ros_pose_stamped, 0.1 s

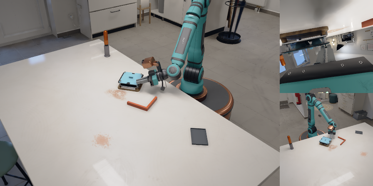R 587 290 824, 91 -27 -31, 28 96 -2, 8. Base. Camera 948 1628 1691, -22 -79 -57, -96 27 0
pose: {position: {x: 0.5868, y: 0.2902, z: 0.8245}, orientation: {x: 0.112, y: 0.801, z: -0.091, w: 0.581}}
gripper: {position: 0.0083}
base: {forward: 0.0000, left: 0.0000, turn_left: 0.000}

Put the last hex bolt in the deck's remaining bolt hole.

gripper: {position: 0.0003}
base: {forward: 0.0000, left: -0.0001, turn_left: 0.000}
